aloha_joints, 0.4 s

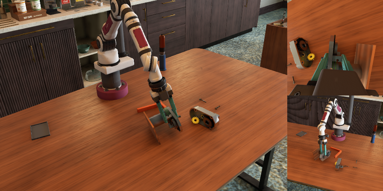R joints 8 40 96 13 38 -15, 492 -21 89, 26 18 -95, -34 -90 -26, 36. Camera 1208 -676 737, -70 52 -49, 61 79 -5
[0.147, 0.703, 1.667, 0.230, 0.659, -0.254, 0.45]

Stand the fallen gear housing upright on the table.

[0.237, 0.683, 1.690, 0.430, 0.727, -0.510, 0.01]
